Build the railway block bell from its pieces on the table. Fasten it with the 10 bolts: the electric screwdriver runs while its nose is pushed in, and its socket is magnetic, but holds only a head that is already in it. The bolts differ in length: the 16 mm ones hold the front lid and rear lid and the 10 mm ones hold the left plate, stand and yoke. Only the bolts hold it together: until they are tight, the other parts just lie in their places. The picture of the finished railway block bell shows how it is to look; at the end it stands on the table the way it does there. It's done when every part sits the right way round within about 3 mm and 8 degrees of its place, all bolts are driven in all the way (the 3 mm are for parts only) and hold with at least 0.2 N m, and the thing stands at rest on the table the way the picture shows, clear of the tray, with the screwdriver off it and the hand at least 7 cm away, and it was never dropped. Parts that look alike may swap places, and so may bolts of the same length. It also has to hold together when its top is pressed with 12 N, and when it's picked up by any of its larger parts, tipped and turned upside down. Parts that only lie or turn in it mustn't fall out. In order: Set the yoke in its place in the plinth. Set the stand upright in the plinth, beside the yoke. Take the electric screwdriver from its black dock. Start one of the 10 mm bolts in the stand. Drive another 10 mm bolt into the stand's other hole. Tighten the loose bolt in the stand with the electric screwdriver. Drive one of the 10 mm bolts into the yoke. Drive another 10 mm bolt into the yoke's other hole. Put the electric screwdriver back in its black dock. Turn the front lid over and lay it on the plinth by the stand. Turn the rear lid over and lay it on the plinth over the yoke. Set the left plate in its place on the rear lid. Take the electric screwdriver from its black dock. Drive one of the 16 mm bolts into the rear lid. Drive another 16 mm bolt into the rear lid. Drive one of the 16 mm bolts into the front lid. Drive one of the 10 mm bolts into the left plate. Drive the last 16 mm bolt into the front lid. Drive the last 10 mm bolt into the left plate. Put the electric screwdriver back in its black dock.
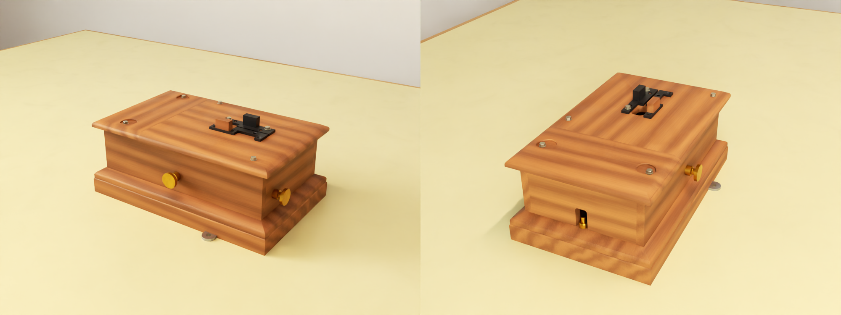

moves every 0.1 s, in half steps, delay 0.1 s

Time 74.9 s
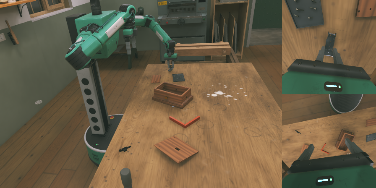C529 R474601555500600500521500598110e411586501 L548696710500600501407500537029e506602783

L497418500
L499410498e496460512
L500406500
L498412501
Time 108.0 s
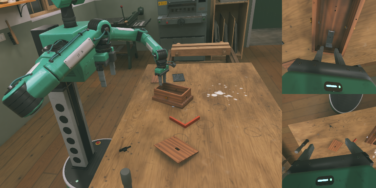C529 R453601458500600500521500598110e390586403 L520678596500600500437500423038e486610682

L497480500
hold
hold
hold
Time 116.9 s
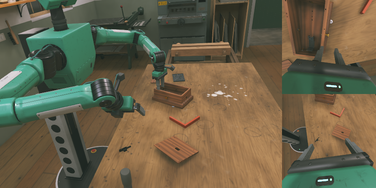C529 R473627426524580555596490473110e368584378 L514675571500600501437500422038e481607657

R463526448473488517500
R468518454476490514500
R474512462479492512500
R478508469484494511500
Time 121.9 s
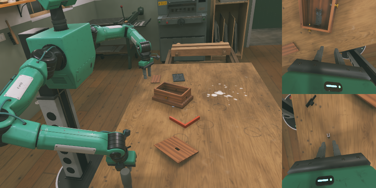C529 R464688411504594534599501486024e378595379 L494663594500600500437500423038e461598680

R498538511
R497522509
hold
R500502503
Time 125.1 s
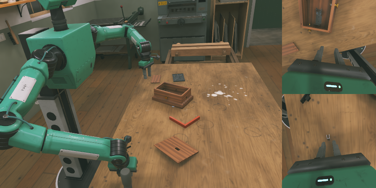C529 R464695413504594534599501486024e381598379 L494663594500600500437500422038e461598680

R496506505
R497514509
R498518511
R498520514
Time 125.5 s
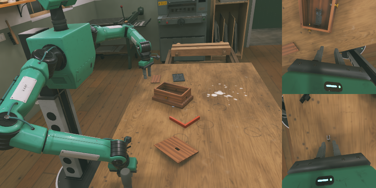C529 R463698414504594534599501486024e381599380 L494663594500600500437500422038e461598680

R497518509499500498500
R499514508
R500508507
hold
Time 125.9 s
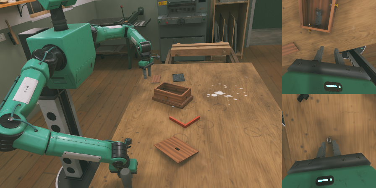C529 R463701416505594534599500486024e383601380 L494663594500600500437500422038e461598680

R500500503
R498498501500500500476
hold
R498498501
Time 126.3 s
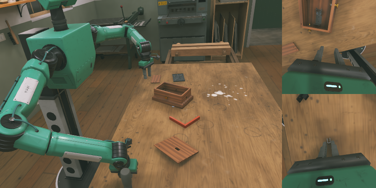C529 R464702416505594534599500486009e383601380 L494663594500600500437500422038e461598680

hold
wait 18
R498496501 L498498494497502500500
R498490501 L502496482491502501503
R501480504502500499500 L507494461483506504500
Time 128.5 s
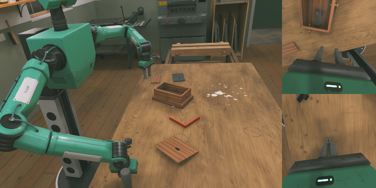C529 R463702416504594534599500486009e383601380 L494663593500600500437500423038e461598680

R501472509503502500500 L513490438476510507494e525506480
R507462520508504501500 L515486414467514508500
R515454536517506503500 L520482396458516510500
R526448555526510506500 L521480387454516510500
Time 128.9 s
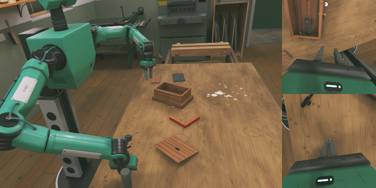C529 R464696418505593536599501485009e382600380 L496661581495599484432485428035e465599677

R538446576534512510500 L521476387452516509496
R546444590540514511500 L521474387451516507500
R548446596542514515500 L521474387450516506500e530536455
R546446594542514515500 L524472388449514504500
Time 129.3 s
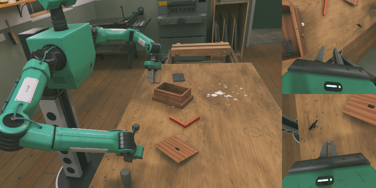C529 R472685432503583556597511478009e387602381 L501657557484587454426459446031e472606668

R550444592543514516500 L526472387449512504497
R549444588543512516500 L525472385448512502500
R553440587544512518500 L524468381448512502500
R551442587543510519500e558532523 L520470386451510500500
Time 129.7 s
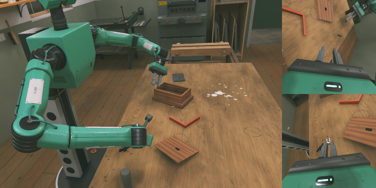C529 R482674451501562578592530475009e398608384 L506652533476566429424441472028e478616656

R550444589543508519500 L517472391453508499500
R550442589543508519500 L509480401460504499500
R549444588542506522500 L503488413468502500503
R545448578538504520500 L495498430480502499500
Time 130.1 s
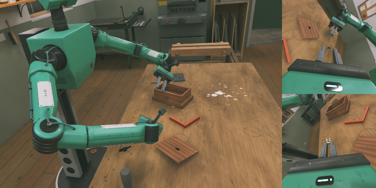C529 R494663469499535593585549482009e409615389 L510646510470540413423436497028e481630640

R539452570534504518500 L488504445490500500496
R528462554525502512500 L488508462
R515474536516502509500 L488506476e505502479
R505486518508500504500 L495502489
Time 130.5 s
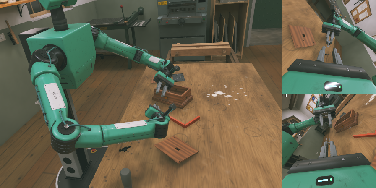C529 R502653483498512599578563494009e419623397 L508647498469532410423436503026e482636630

R500494507
hold
R498498501
hold
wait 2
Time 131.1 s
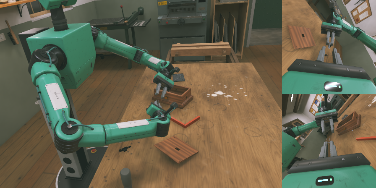C529 R503652485498508600576565496009e420624398 L508648496470532410423436503026e482636629

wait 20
L496500498
L493500493
L488502486502498499500
L486502483503496498500
L485504479503496498500
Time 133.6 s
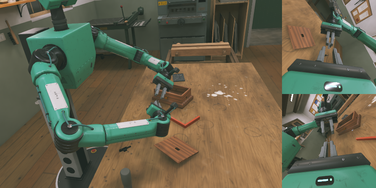C529 R503652485498508600576565496009e420624398 L507648495470532410423436503026e483636628

L487506478
L490508478
L490508478
L492504481
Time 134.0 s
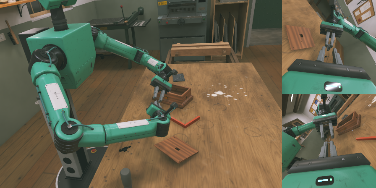C529 R503652485498508600576564496009e420624398 L505650490472534410423437500026e484636625

L495502486
hold
L497498500
L498498501500500500474
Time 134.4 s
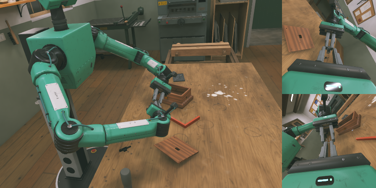C529 R503652485498508600576564496009e420624398 L504651486472534410423437500026e484636622

hold
hold
hold
hold
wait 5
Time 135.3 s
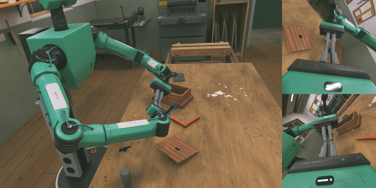C529 R503652485498508600576565496009e420624398 L504651486472534410423437500010e484636622

hold
R500498503500502500515
hold
R497498502500500500500
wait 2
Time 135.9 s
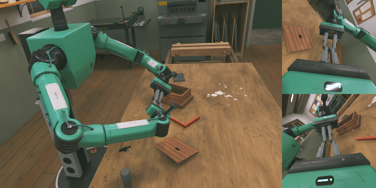C529 R503652485498508600576565496024e420624398 L504651486472534410423437500010e484636622

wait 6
R500498500
R502498496
R500498490
R500496483
R500496476
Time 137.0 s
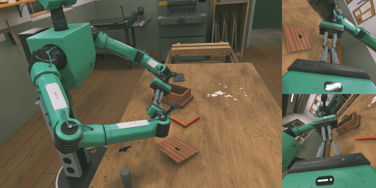C529 R504652484498508600576565496024e420624398 L504651486472534410423437500010e484636622

R498496470e501490494
R499496464
R501494456
R500494458
